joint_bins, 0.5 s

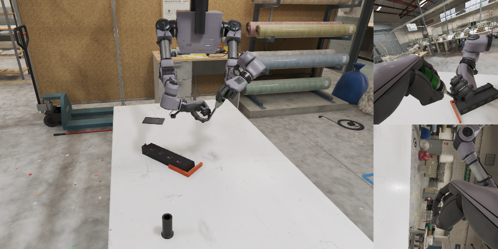R joints 43 -4 56 71 -88 -139, 648 1 271, 55 66 -51, -65 72 23, 0, tips 16 40 109, 21 51 110, 5 44 66, -12 42 58, -28 39 53. L joints 44 -6 81 43 -88 -19, 651 51 384, -6 -48 -88, -72 62 -29, 29, tips 15 -24 124, 22 -68 125, 5 -68 125, -12 -43 56, -28 -40 51. Torso joints 563. Base. Camera 1800 -199 831, -89 7 -45, 7 100 2

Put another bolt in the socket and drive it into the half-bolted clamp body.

128 128 128 128 128 128 2 127 128 128 128 127 128 128 129 127 128 128 127 128 129 127 147 140 91 175 117 58 36 128 126 127 128 129 128 128 128 128 128 128 128 128 128 128 128 128 128 128
